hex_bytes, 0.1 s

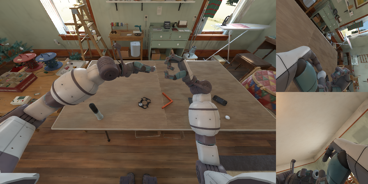R 143 303 430, -100 0 0, 0 -71 71, 16, tips 24 33 133, 26 84 135, 9 55 93. L 92 313 429, 99 8 -11, -5 -56 -83, 10, tips 24 -35 134, 26 -77 135, 9 -54 85. Base. Head 0 50. Camera 1493, 0 77 64, 100 0 0

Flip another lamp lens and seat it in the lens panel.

800800800800800800DD780080080080080080080080080084980883980D869762FFF800800800800800800800800800800800800800800
